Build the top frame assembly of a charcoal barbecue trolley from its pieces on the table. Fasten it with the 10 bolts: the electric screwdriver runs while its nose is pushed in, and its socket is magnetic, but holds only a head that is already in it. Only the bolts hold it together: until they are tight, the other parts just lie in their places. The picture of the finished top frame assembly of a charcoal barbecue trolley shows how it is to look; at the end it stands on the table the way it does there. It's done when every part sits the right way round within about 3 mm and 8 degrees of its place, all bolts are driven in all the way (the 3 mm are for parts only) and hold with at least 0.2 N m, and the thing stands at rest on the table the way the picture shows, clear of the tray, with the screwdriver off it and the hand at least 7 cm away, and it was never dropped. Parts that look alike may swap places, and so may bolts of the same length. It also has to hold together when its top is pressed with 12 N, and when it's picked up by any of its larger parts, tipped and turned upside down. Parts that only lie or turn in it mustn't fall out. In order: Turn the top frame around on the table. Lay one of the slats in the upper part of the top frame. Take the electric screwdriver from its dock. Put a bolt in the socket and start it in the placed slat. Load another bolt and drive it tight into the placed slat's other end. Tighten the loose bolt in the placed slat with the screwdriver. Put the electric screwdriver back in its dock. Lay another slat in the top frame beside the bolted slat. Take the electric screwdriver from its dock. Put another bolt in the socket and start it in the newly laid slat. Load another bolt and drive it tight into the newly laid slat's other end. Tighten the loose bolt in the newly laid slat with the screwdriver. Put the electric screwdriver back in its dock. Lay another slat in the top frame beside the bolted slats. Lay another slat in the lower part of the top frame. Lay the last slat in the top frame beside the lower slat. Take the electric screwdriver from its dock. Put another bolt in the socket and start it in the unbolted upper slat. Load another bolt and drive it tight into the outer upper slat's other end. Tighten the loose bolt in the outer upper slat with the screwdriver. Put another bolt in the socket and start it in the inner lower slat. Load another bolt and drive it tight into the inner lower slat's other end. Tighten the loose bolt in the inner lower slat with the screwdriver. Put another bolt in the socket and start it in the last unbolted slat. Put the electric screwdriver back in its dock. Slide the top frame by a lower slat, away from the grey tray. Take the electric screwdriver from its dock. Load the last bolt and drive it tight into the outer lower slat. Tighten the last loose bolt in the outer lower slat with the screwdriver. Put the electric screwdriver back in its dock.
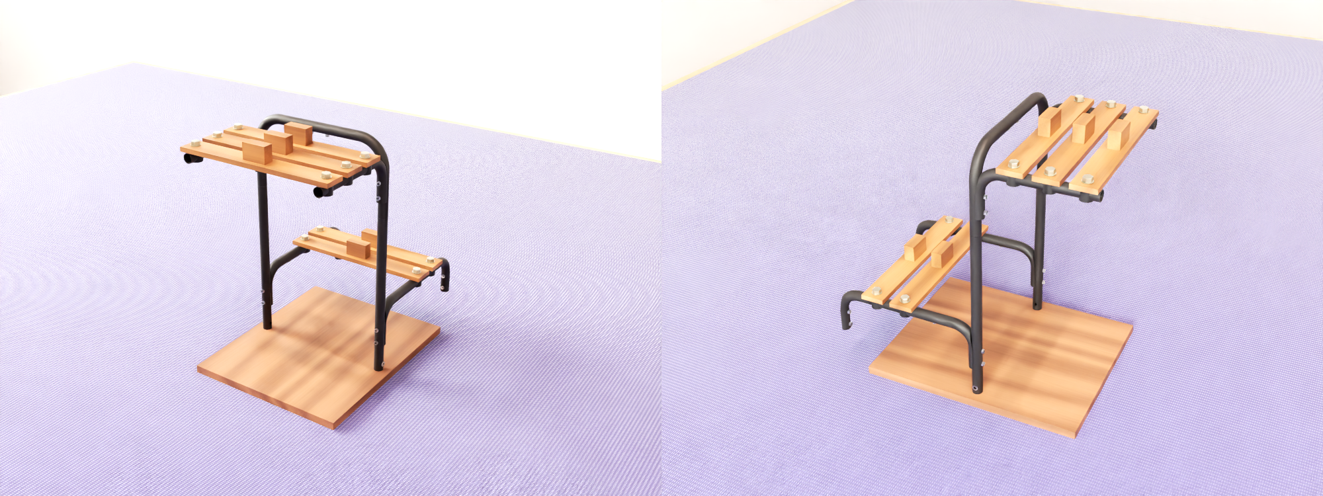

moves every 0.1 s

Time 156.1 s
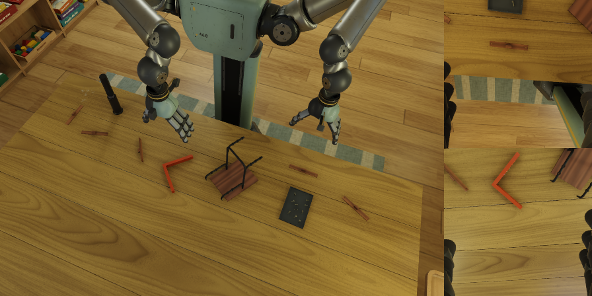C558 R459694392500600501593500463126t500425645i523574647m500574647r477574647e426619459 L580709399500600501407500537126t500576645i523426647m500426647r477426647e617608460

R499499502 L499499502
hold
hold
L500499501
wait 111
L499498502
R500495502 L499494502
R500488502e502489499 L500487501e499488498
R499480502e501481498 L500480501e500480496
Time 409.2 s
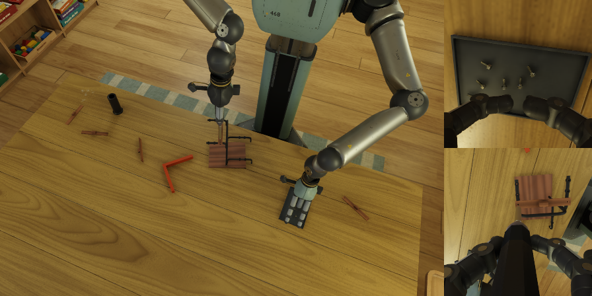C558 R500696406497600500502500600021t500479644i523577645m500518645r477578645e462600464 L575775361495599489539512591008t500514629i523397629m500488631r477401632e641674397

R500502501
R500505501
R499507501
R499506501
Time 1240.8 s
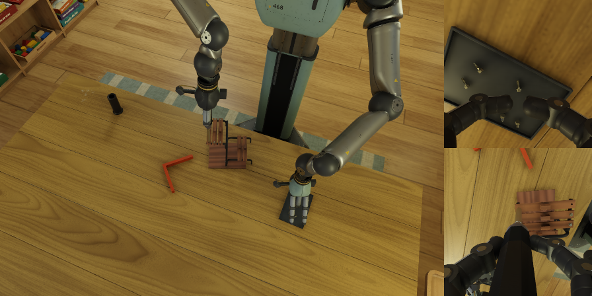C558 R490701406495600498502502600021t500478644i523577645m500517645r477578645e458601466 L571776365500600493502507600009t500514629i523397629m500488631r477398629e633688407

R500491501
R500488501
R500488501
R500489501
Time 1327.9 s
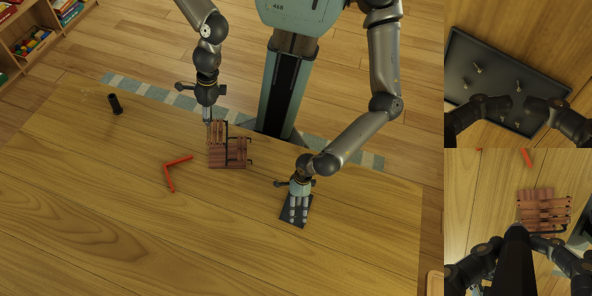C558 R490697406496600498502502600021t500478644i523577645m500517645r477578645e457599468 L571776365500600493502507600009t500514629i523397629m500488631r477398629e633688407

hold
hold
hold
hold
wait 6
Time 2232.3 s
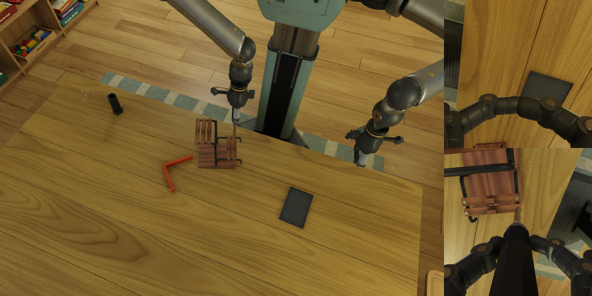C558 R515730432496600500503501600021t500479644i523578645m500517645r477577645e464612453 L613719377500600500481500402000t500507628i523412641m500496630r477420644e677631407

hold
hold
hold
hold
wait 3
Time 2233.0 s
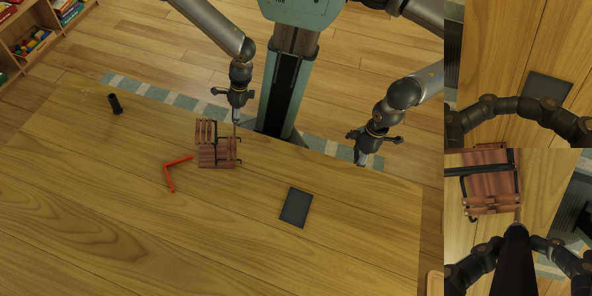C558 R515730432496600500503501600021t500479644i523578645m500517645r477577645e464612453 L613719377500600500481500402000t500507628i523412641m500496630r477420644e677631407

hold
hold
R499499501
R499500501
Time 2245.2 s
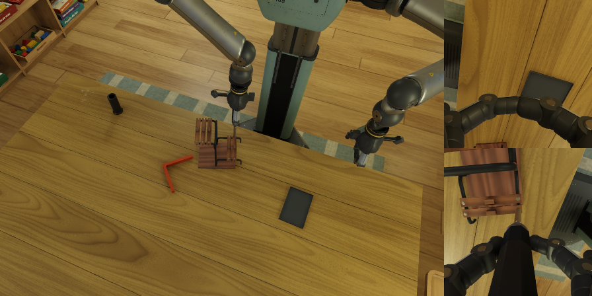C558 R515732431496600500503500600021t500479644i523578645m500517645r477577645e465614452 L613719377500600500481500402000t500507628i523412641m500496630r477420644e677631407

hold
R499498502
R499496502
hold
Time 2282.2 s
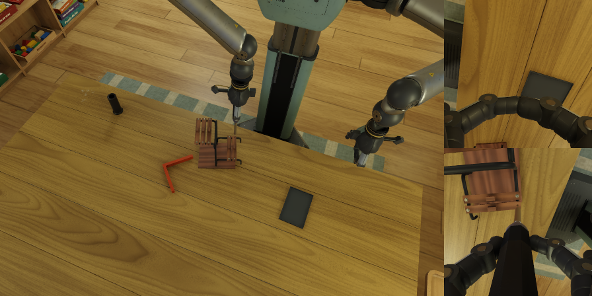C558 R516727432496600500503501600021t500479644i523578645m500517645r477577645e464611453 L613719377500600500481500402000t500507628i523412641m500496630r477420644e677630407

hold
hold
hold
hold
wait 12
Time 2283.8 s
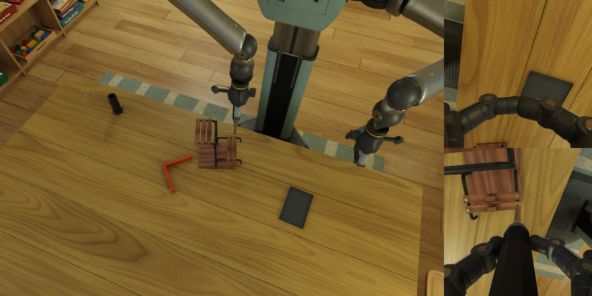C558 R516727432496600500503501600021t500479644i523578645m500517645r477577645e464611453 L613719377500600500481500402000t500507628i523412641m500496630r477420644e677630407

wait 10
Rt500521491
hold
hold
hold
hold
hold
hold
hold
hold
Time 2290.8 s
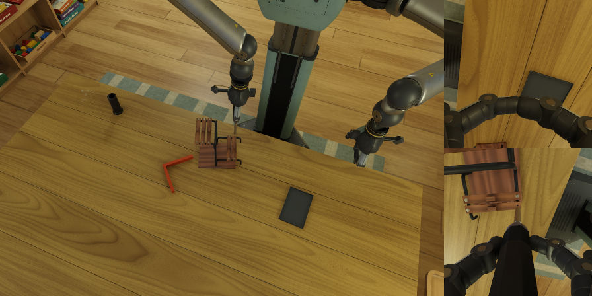C558 R516728432496600500503501600021t500479644i523578645m500517645r477577645e464611453 L613719377500600500481500402000t500507628i523412641m500496630r477420644e677630407

R498503500
R498503500
R499502501
R499501502
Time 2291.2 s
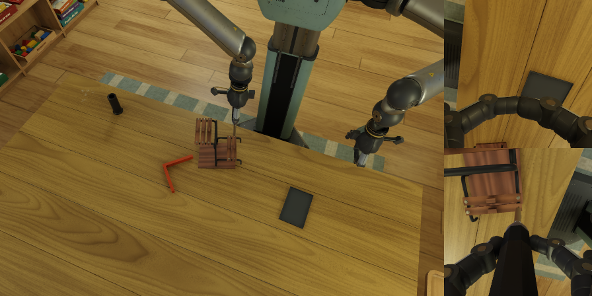C558 R515729431496600500503501600021t500479644i523578645m500517645r477577645e464612453 L613719377500600500481500402000t500507628i523412641m500496630r477420644e677630407

hold
hold
hold
hold
hold
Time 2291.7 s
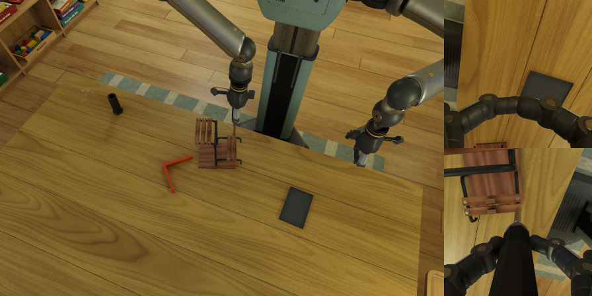C558 R515730431496600500503501600021t500479644i523578645m500517645r477577645e464612453 L613719377500600500481500402000t500507628i523412641m500496630r477420644e677630407

hold
hold
hold
hold
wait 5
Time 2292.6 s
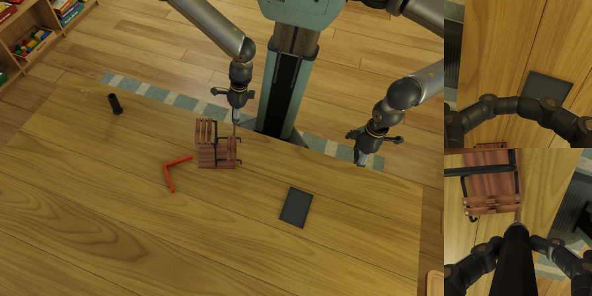C558 R515730431496600500503501600021t500479644i523578645m500517645r477577645e464612453 L613719377500600500481500402000t500507628i523412641m500496630r477420644e677630407

hold
hold
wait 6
R500499501
R500500501
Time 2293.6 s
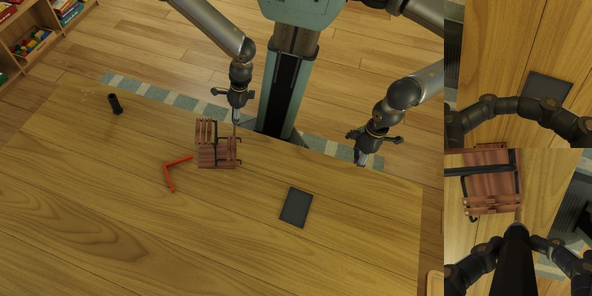C558 R515730431496600500503501600021t500479644i523578645m500517645r477577645e464612453 L613719377500600500481500402000t500507628i523412641m500496630r477420644e677630407

R500501501
hold
R500500501
R500500502
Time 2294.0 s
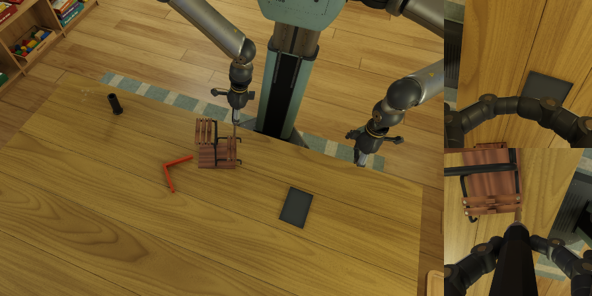C558 R515731431496600500503501600021t500479644i523578645m500517645r477577645e464613452 L613719377500600500481500402000t500507628i523412641m500496630r477420644e677630407

R499500502
R499500501
R499500501
R500500501
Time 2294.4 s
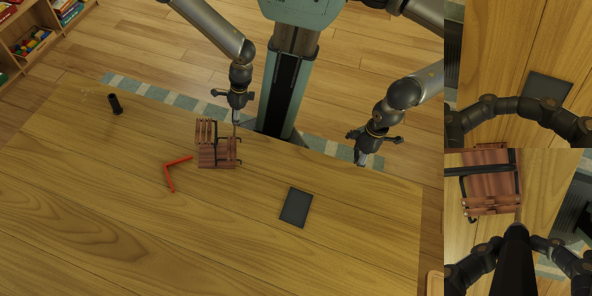C558 R515731431496600500503500600021t500479644i523578645m500517645r477577645e464613452 L613719377500600500481500402000t500507628i523412641m500496630r477420644e677630407

R500500501
hold
hold
hold
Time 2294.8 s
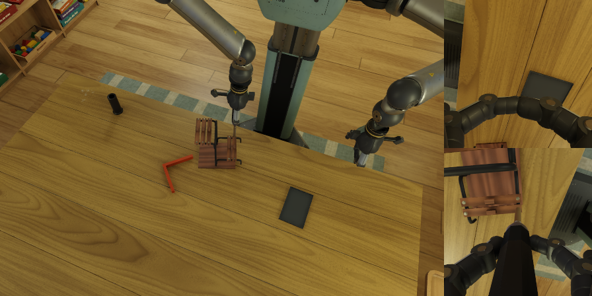C558 R515732431496600500503500600021t500479644i523578645m500517645r477577645e464614452 L613719377500600500481500402000t500507628i523412641m500496630r477420644e677630407

hold
hold
hold
hold
hold
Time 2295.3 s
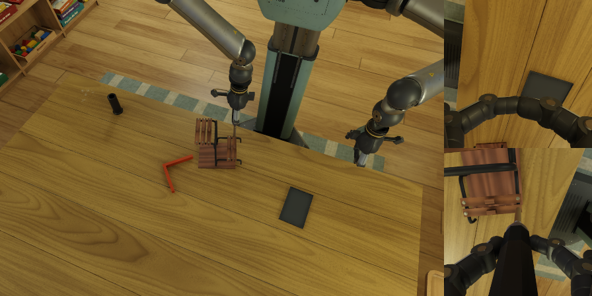C558 R515732431496600500503500600021t500479644i523578645m500517645r477577645e464614452 L613719377500600500481500402000t500507628i523412641m500496630r477420644e677630407

hold
hold
hold
hold
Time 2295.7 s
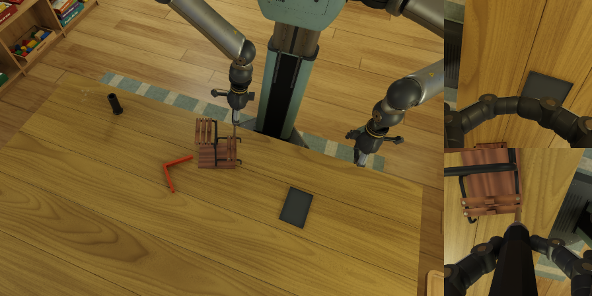C558 R515732431496600500503500600021t500479644i523578645m500517645r477577645e464614452 L613719377500600500481500402000t500507628i523412641m500496630r477420644e677630407

hold
hold
hold
hold
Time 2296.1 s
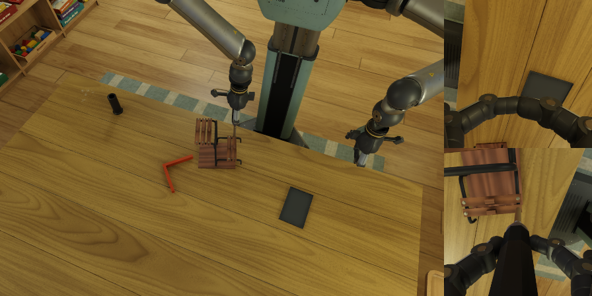C558 R515732431496600500503500600021t500479644i523578645m500517645r477577645e464614452 L613719377500600500481500402000t500507628i523412641m500496630r477420644e677630407

hold
hold
hold
hold
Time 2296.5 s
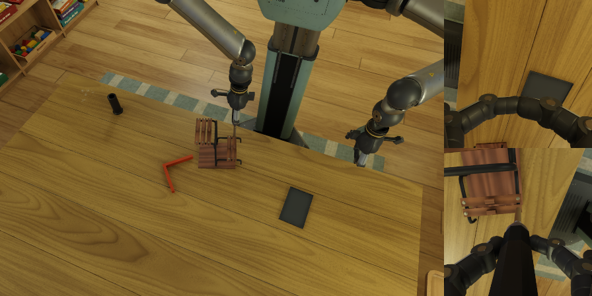C558 R515732431496600500503500600021t500479644i523578645m500517645r477577645e464614452 L613719377500600500481500402000t500507628i523412641m500496630r477420644e677630407

hold
hold
hold
hold
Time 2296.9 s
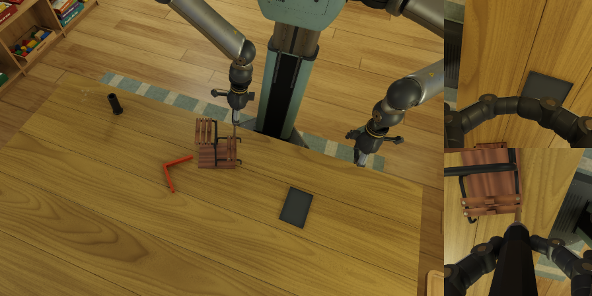C558 R515732431496600500503500600021t500479644i523578645m500517645r477577645e464614452 L613719377500600500481500402000t500507628i523412641m500496630r477420644e677630407

hold
R499498501
R498499501
R498500501
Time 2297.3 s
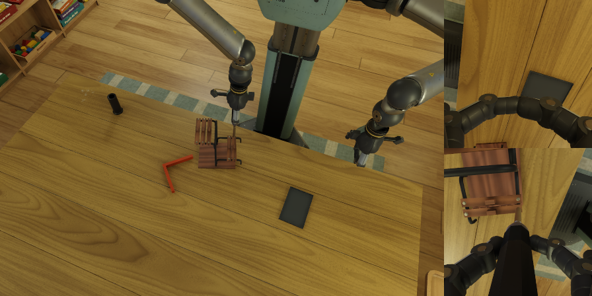C558 R515732431496600500503500600021t500479644i523578645m500517645r477577645e464614452 L613719377500600500481500402000t500507628i523412641m500496630r477420644e677630407

R499501501
R500501501m500472487
hold
hold
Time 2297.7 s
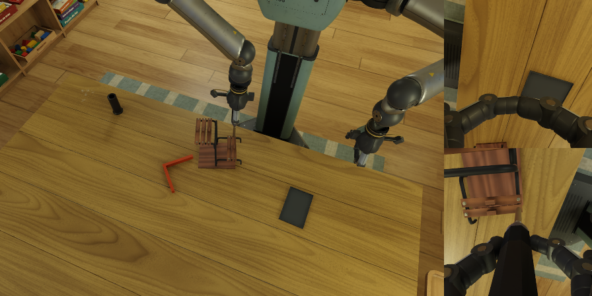C558 R515732431496600500503500600021t500479644i523578645m500517645r477577645e464614452 L613719377500600500481500402000t500507628i523412641m500496630r477420644e677630407

R499501502
hold
Rm500472486
hold
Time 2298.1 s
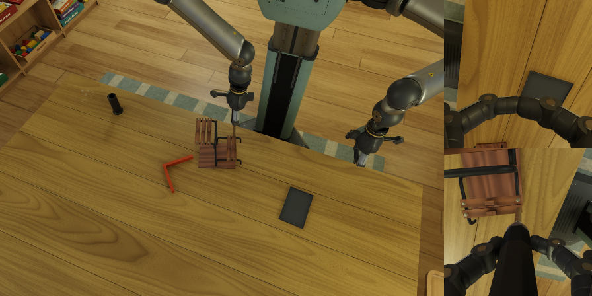C558 R515732431496600500503500600021t500479644i523578645m500518645r477577645e464614452 L613719377500600500481500402000t500507628i523412641m500496630r477420644e677630407

R500500501
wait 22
Rt500520492
hold
hold
hold
hold
hold
hold
hold
hold
hold
hold
hold
hold
R500498502
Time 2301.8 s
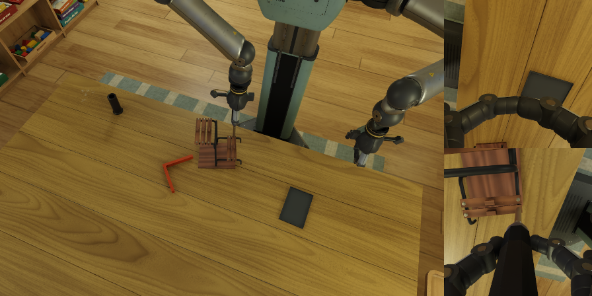C558 R515732431496600500503500600021t500479644i523578645m500518645r477577645e464614452 L613719377500600500481500402000t500507628i523412641m500496630r477420644e677630407

R500496502
hold
R500498501
R500500501
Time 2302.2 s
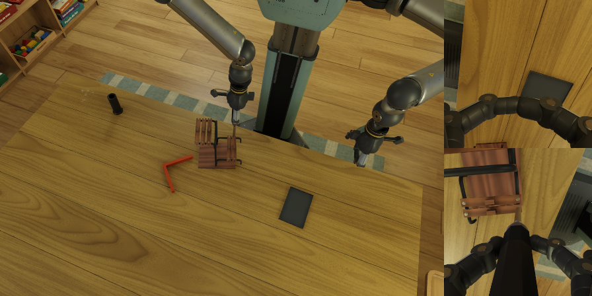C558 R515732431496600500503500600021t500479644i523578645m500517645r477577645e464614452 L613719377500600500481500402000t500507628i523412641m500496630r477420644e677630407

R500502501
hold
hold
hold
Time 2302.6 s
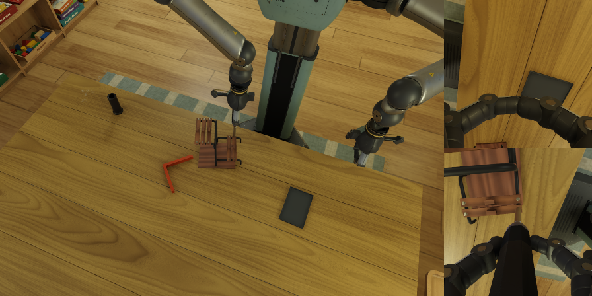C558 R515732431496600500503501600021t500479644i523578645m500517645r477577645e464614452 L613719377500600500481500402000t500507628i523412641m500496630r477420644e677630407

hold
hold
hold
hold
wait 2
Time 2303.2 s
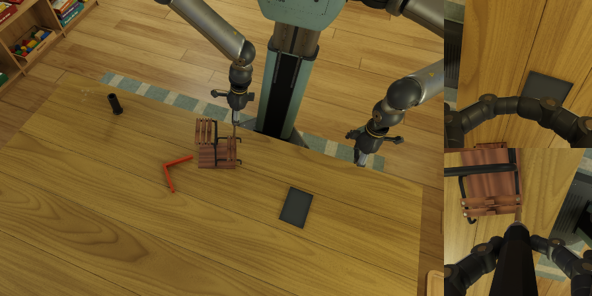C558 R515732431496600500503501600021t500479644i523578645m500517645r477577645e464614452 L613719377500600500481500402000t500507628i523412641m500496630r477420644e677630407

hold
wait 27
R500497501
R500496501
hold
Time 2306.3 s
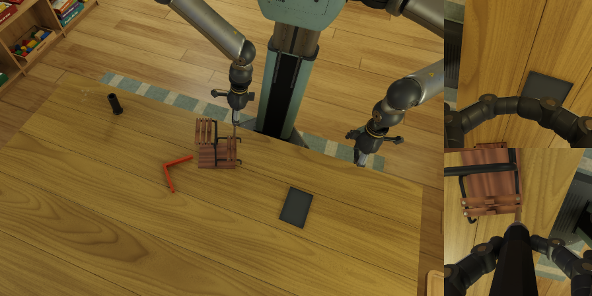C558 R515732431496600500503500600021t500479644i523578645m500517645r477577645e464614452 L613719377500600500481500402000t500507628i523412641m500496630r477420644e677630407

R499499501
R499501501
R500501501
R500500501
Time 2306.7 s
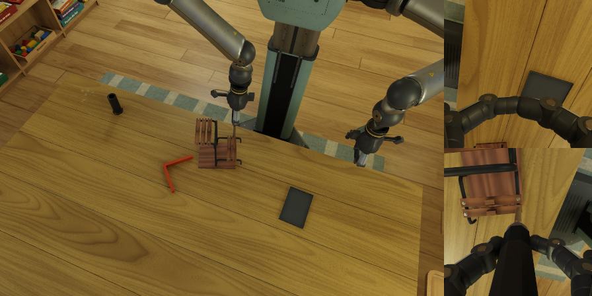C558 R515732431496600500503500600021t500479644i523578645m500518645r477577645e464614452 L613719377500600500481500402000t500507628i523412641m500496630r477420644e677630407

hold
hold
hold
hold
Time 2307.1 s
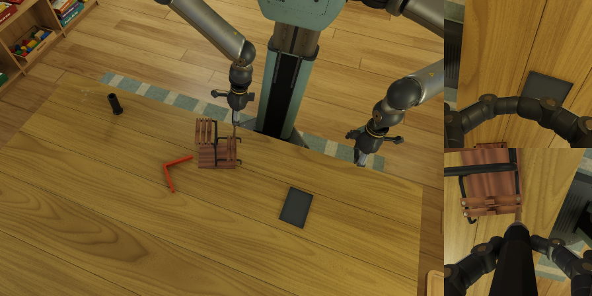C558 R515732431496600500503500600021t500479644i523578645m500518645r477577645e464614452 L613719377500600500481500402000t500507628i523412641m500496630r477420644e677630407

hold
hold
hold
hold
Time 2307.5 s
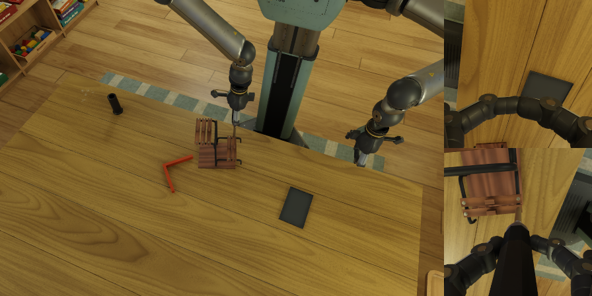C558 R515732431496600500503500600021t500479644i523578645m500518645r477577645e464614452 L613719377500600500481500402000t500507628i523412641m500496630r477420644e677630407

hold
hold
hold
hold
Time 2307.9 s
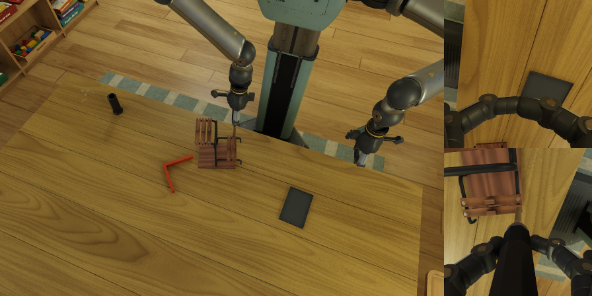C558 R515732431496600500503500600021t500479644i523578645m500518645r477577645e464614452 L613719377500600500481500402000t500507628i523412641m500496630r477420644e677630407

hold
hold
hold
hold
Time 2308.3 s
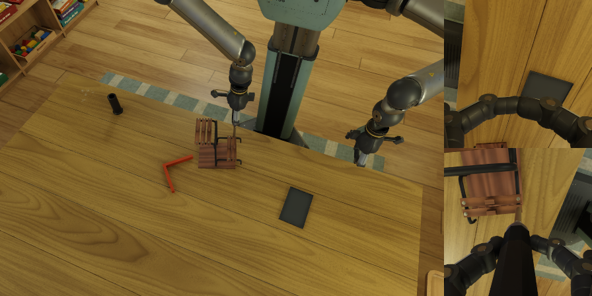C558 R515732431496600500503500600021t500479644i523578645m500518645r477577645e464614452 L613719377500600500481500402000t500507628i523412641m500496630r477420644e677630407

hold
hold
hold
hold
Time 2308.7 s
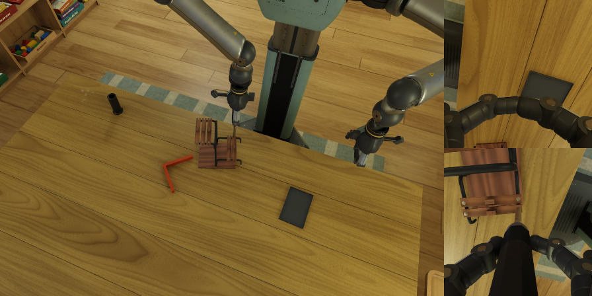C558 R515732431496600500503500600021t500479644i523578645m500518645r477577645e464614452 L613719377500600500481500402000t500507628i523412641m500496630r477420644e677630407

hold
hold
hold
hold
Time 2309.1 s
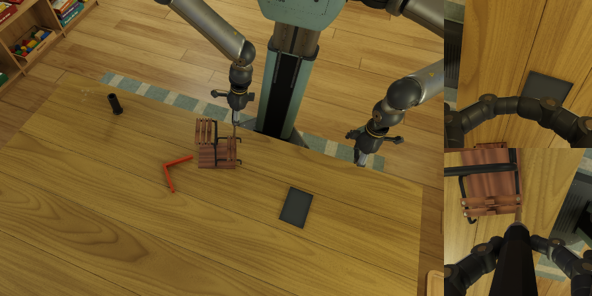C558 R515732431496600500503500600021t500479644i523578645m500518645r477577645e464614452 L613719377500600500481500402000t500507628i523412641m500496630r477420644e677630407

hold
hold
hold
hold
